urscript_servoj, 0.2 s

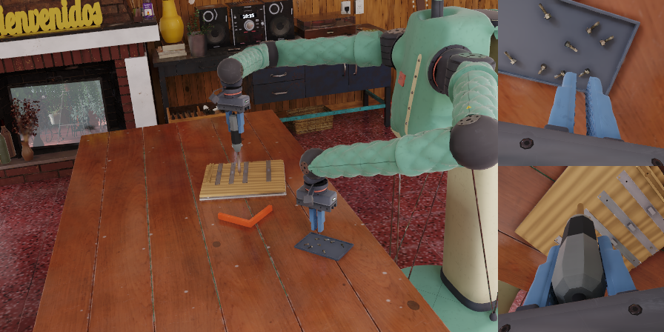R joints 85 42 -81 109 88 -97 22, 738 -131 1001, 0 0 -100, 71 -71 -1, 34. L joints 95 65 -116 127 -101 70 108, 583 310 813, 0 -3 -100, 70 -71 2, 11. Torso joints 640. Camera 1000 1741 1659, -14 -91 -39, -98 19 -8
servoj([1.4789, 0.7255, -1.4050, 1.8992, 1.5345, -1.6854, 0.3808]) # right
rq_move(177) # right
servoj([1.6565, 1.1315, -2.0331, 2.2100, -1.7711, 1.2169, 1.8810]) # left
rq_move(229) # left
set_torso([0.640])

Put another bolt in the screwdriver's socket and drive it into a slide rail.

servoj([1.4632, 0.7598, -1.4076, 1.8624, 1.5150, -1.6718, 0.3084]) # right
rq_move(255) # right
servoj([1.6362, 1.1310, -2.0264, 2.1996, -1.7937, 1.2231, 2.2728]) # left
set_torso([0.643])
